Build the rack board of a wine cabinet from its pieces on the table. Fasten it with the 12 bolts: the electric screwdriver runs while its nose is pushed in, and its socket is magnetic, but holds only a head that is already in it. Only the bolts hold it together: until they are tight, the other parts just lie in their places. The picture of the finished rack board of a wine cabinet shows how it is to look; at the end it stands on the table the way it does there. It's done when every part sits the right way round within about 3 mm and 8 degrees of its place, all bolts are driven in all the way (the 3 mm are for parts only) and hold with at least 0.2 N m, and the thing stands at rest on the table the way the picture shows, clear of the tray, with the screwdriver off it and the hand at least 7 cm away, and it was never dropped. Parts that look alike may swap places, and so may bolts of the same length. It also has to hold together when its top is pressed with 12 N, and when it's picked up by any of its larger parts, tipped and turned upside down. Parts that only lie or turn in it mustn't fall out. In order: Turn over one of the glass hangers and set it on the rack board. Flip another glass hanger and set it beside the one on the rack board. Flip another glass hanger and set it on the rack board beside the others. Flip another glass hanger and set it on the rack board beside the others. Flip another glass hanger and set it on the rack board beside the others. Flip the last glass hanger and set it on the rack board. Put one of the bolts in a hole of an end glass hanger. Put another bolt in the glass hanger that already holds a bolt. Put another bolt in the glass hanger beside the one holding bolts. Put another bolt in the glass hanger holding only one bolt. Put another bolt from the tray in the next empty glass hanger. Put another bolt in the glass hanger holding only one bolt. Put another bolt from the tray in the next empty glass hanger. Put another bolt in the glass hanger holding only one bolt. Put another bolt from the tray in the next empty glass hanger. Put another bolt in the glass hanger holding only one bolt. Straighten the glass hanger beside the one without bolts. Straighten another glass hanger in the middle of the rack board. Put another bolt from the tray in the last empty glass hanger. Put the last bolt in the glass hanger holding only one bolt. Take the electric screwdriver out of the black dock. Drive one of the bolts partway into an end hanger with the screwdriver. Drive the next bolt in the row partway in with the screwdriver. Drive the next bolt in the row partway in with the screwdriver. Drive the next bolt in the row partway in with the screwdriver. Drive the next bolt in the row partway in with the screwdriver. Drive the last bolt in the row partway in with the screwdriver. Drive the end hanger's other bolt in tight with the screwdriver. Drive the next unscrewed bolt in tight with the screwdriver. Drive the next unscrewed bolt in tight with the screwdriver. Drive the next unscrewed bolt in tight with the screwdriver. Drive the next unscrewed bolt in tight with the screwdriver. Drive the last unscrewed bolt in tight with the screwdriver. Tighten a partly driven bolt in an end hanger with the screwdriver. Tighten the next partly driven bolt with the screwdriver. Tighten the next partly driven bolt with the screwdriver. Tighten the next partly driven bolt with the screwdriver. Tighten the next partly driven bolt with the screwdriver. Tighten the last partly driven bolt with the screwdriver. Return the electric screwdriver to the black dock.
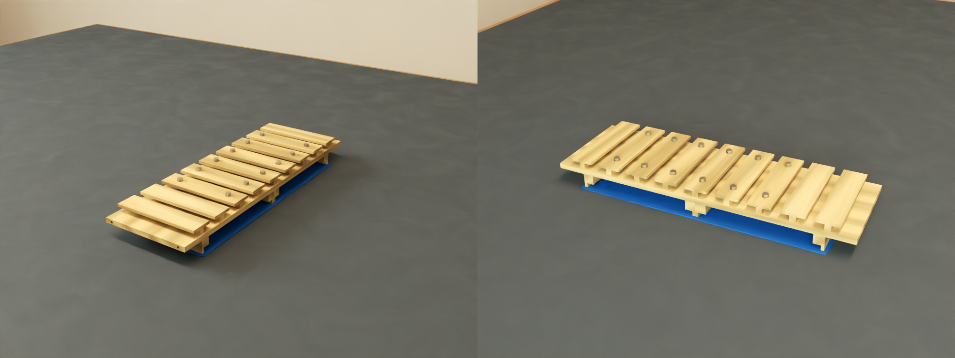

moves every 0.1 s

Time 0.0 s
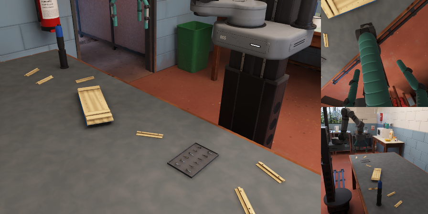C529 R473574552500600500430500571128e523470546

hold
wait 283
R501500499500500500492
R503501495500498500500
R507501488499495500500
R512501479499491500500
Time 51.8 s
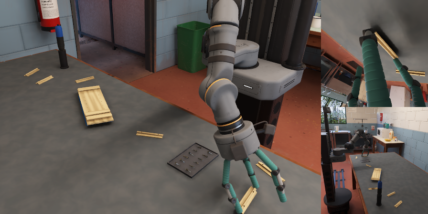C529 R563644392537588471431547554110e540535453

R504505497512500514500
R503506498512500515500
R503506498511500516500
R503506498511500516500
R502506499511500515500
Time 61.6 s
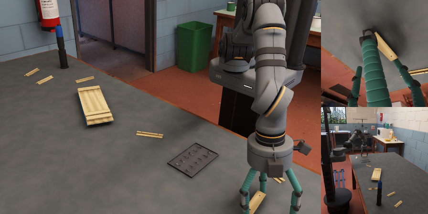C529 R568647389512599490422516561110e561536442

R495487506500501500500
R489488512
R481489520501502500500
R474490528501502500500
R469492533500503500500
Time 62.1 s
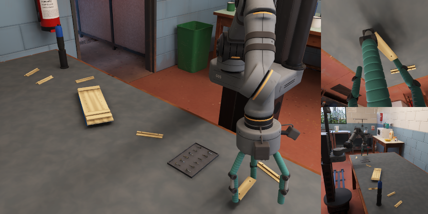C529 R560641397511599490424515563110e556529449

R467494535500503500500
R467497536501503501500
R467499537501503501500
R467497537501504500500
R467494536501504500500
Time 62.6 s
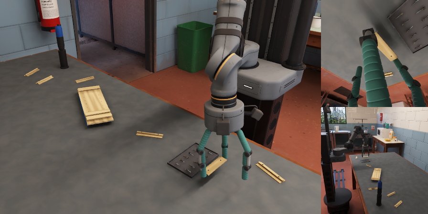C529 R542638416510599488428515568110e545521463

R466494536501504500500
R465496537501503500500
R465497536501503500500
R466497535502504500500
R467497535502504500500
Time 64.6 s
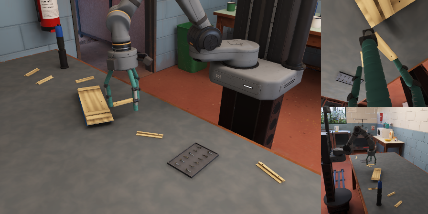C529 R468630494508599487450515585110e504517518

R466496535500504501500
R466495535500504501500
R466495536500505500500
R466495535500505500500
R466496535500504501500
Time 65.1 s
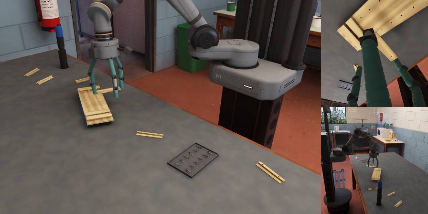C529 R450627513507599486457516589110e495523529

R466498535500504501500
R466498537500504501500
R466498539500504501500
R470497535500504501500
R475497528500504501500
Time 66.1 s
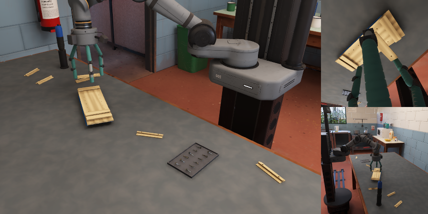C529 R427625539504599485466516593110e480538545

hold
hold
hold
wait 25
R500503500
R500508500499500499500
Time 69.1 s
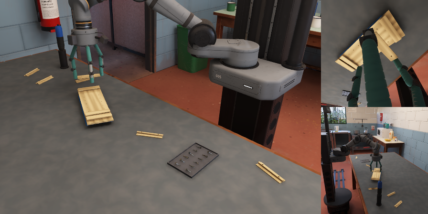C529 R427626539504599485466516593110e480538545

R499516500
R497524501499499499500
R498527500498499499500
R498526501
R499521502499500500500
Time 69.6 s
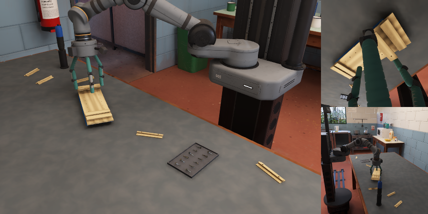C529 R426638539507598482466519592110e476545547

R500515500
R501509500
R501505499
R500502500
R500501500
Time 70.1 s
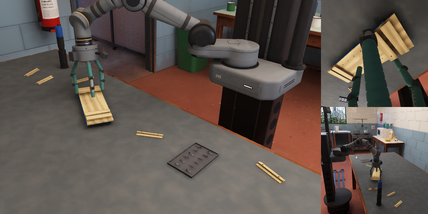C529 R426642539506598482465519592110e475547547

hold
hold
R500500500
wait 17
R500501500
R501502501
hold
hold
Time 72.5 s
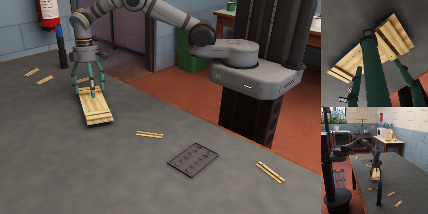C529 R426643539506598482466519592110e475547547

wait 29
R500501500
R500502500
hold
hold
hold
hold
hold
hold
hold
hold
hold
hold
hold
hold
hold
hold
hold
hold
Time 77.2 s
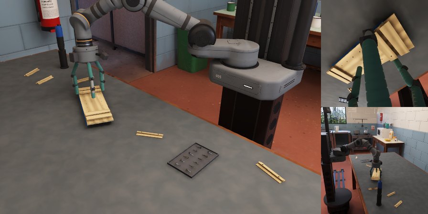C529 R426643539506598482465519592110e475547547

R500500500500500500507
hold
hold
hold
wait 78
R500498500
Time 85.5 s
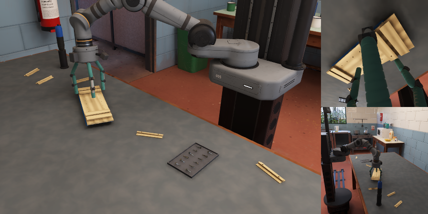C529 R426643539506598482465519592117e475547547

R500495500
R501488499
R503482497
R508475494500499500500
R514471490500498500503
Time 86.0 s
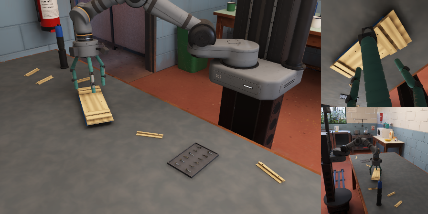C529 R428635538506598482465519592117e478542546

R523473485499495499500
R529479480499492499500
R534488476499488498500
R536494473498484498500
R538499472498482498500
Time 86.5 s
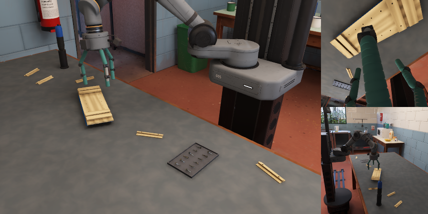C529 R443626527510598481450521584120e489528540

R539501473498481497500
R540501471498481497500
R538501471498482497500
R538499470499482497500
R539497468499481497500
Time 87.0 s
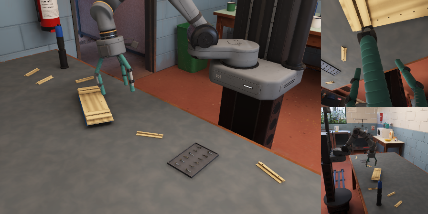C529 R464626512519597484425525561120e497521530

R540497468499481497500
R540499468499482497500
R539499470499482497500
R539499472499482497500
R540498471499482497500
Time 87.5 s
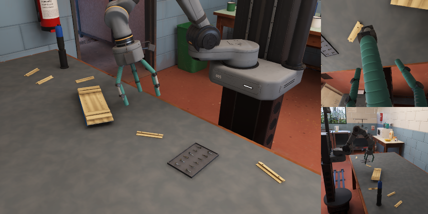C529 R485625496527596490410529532120e507516519

R540498470499482497500
R539499470499482496500
R537500471500483496500
R538500471500485496500
R540500471500488495500
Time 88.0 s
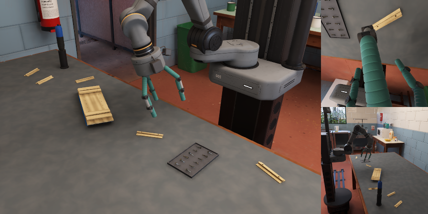C529 R503625481533594499406533504120e515515506

R542498469500490495500
R542498468500492494500
R542498468500492494500
R540499470500492494500
R539500471500493494500
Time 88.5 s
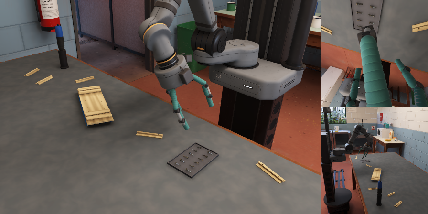C529 R528624463543590507411543486120e522516491

R539500471500493494500
R540500470501492495500
R540499468501492495500
R539500470501493494500
R538501473501493494500
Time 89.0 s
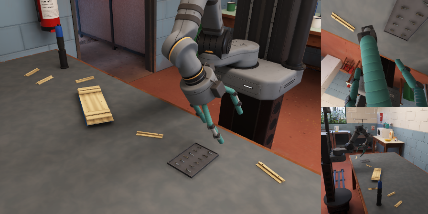C529 R549624447550585516418552475120e530520475

R539500474501493494500
R539498473501492495500
R538499471501492495500
R536500471501493495500
R533500474501494495500
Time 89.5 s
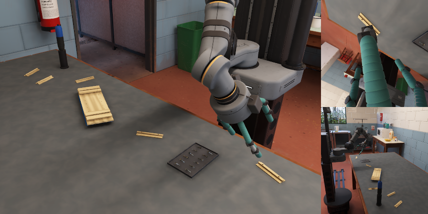C529 R570624432554580527428560466120e540528458

R529500478501495496500
R521500485501496497500
R513499490
R506499495
R502499499499500499500
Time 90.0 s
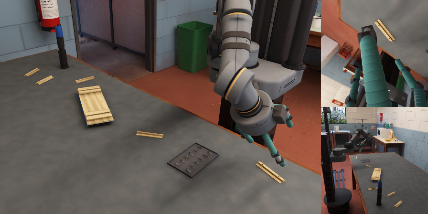C529 R580623425556577532433564463120e546534450

R500500500
hold
hold
hold
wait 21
R500502500501500499500
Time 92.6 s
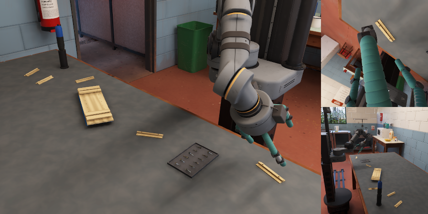C529 R580623425556577531433564462120e546534450

R501505500502500496500
R501509500504500493500
R501514501506500489500
R503519502508500486500
R504523502510500484500
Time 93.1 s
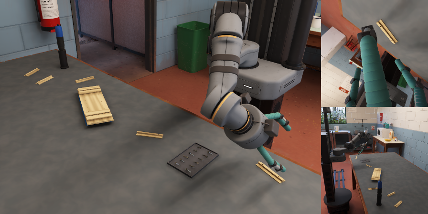C529 R581629425567564538445577469120e541546443

R504522502509500485500
R504520503507501487500
R503516503505501491500
R503513502503501494500
R503510500501500497500
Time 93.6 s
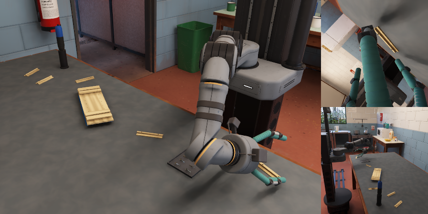C529 R582639426579543545463590479120e536568436

R502507500
hold
hold
hold
hold
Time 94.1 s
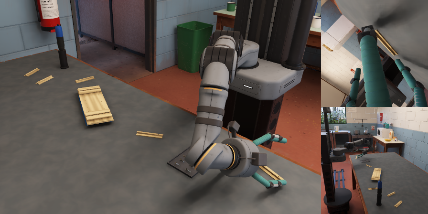C529 R583641426579542545463591479120e536570435

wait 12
R501501500
R502502501
R503503502
R503504503
R503505503
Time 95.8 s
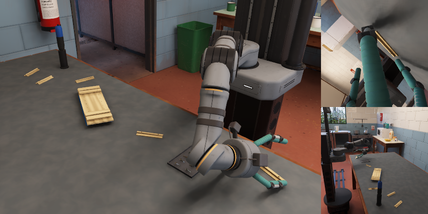C529 R584642427579542545463591479120e537570435

R503504502
R502503501
hold
R501502500500500500488
hold
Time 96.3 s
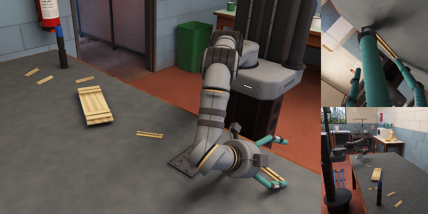C529 R585643427579542545463591479119e537570435

hold
R502501501
hold
hold
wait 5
R500500500500500501500
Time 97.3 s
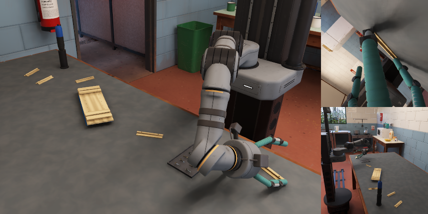C529 R585643428579542545463591479110e537570435

R501498500
R502495500498500503500
R502494501496500507500
R503496502494500511500
R505499503492500513500
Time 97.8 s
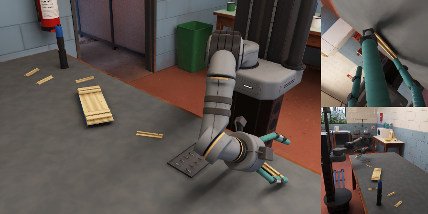C529 R586641428574552542454585475110e540560437

R506501503492500515500
R505502503491500516500
R505502503491500515500
R504502503491499515500
R504503502492499516500
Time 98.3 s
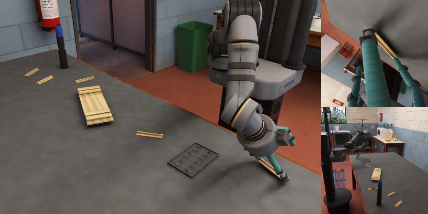C529 R589642430556577531433564462110e550540444

R504504502492500516500
R505505503491500516500
R504505503491499516500
R504504503491499516500
R504504502491500516500
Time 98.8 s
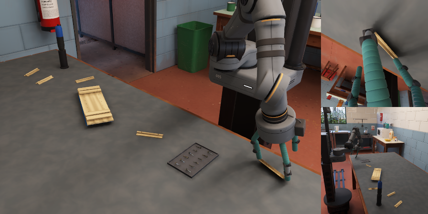C529 R591645431530594517418535454110e564528453

R503505502492500515500
R502505502492500516500
R502505502492500514500
R503504501494499511500
R501503500497499507500
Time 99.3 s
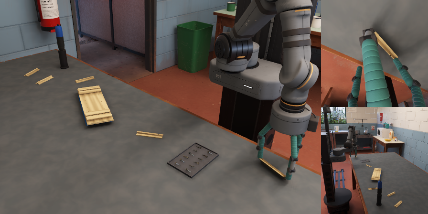C529 R592647432506600503413506451110e578522458

R500504500
R500504501500500501500
R501504501
R502504502
R503504502
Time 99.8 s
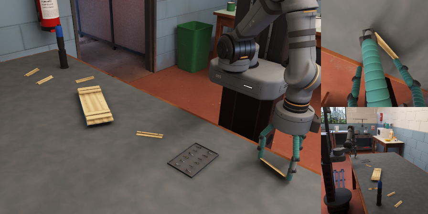C529 R593648432502600501413503451111e580523458

R504504502
R504504502
R503504501
R503504501
R503504500
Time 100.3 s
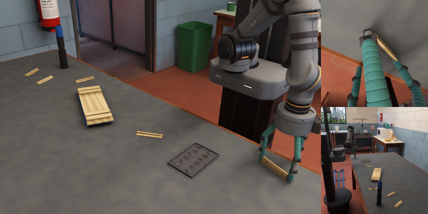C529 R595650433502600501413503451111e582523458

R502505500
hold
hold
R500502500500500499508
hold
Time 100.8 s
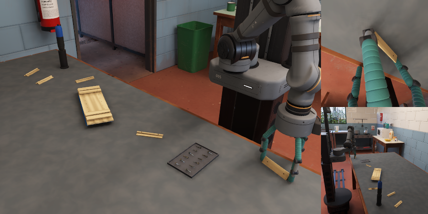C529 R595651433503600501413503451111e583524457

hold
hold
R499499500501500499500
R500497500503500496500
R501496500505500493500
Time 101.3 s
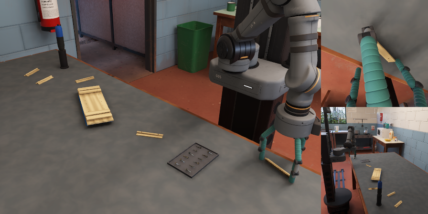C529 R595650433505600503413506451119e581524457

R500496500504500492500
R500498500503500494500
hold
hold
hold
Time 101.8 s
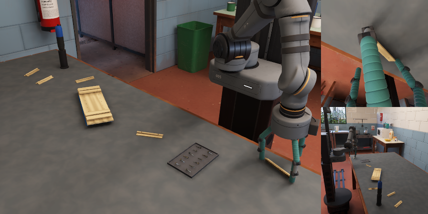C529 R595649433513599508414515451119e576525456

hold
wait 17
R502498502
R504497503
R504497503
hold
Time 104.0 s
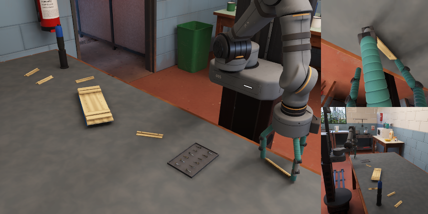C529 R597648434513599508414515451119e577525457

hold
R500500500500500500489
hold
hold
hold
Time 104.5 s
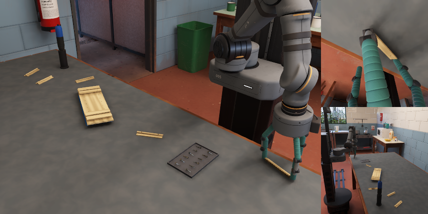C529 R597648434513599508414515451111e577524457

hold
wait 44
R500497500
R500493501
R499488502
R495486504500501499500
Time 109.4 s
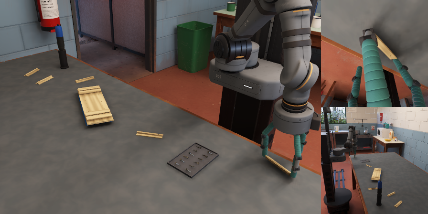C529 R597645435513599507414515451110e576523459

R489485507501502498500
R481487511502504497500
R470490515502506496500
R461494519503507495500
R457496524503508494500
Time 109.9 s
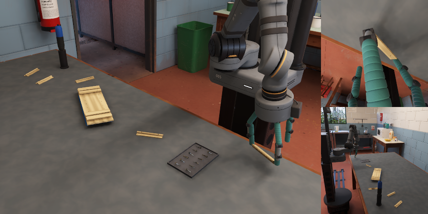C529 R584639441520598509411522459110e563518467

R456497526503508494500
R456495525503508494500
R455493523503509493500
R454494521503509493500
R454496522502508494500
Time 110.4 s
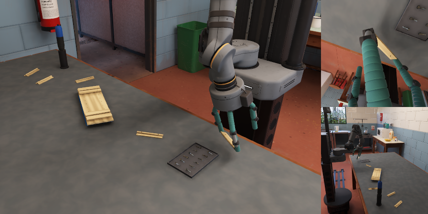C529 R560636454534594508410535475110e540516478

R456495522502508494500
R458494523502509494500
R458495523502508494500
R457495524502508493500
R456494526501509493500
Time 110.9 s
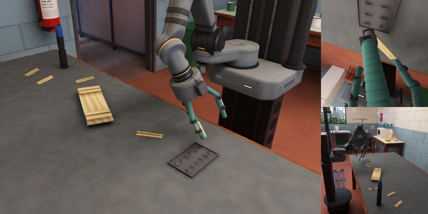C529 R539634465545589505412545488110e520518490

R456494527501509494500
R457494527501510495500
R456495525501513495500
R455494523500515496500
R455493523500517497500
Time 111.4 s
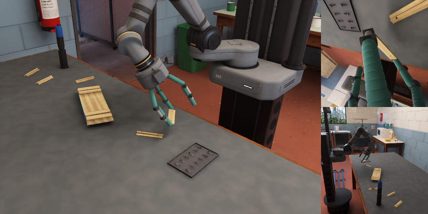C529 R513630480555583493418556509110e502522505

R455494523500519497500
R456495524499520497500
R456496523499519498500
R457495523499520498500
R457494524499520498500
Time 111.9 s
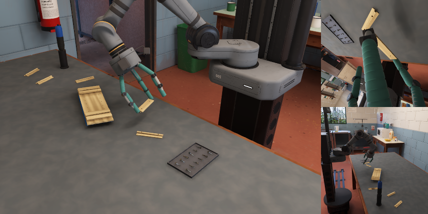C529 R489627493554580472429560536110e491527524

R457494525498520498500
R457495525498520498500
R457495524498520498500
R457495524498520498500
R457495525498520499500
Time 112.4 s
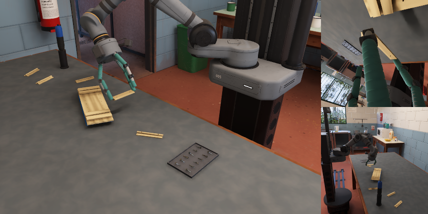C529 R466624507543576451450565557110e483535542

R457495526498520499500
R459494525497519499500
R463494522497517500500
R470495517498514500500
R478497511499510500500
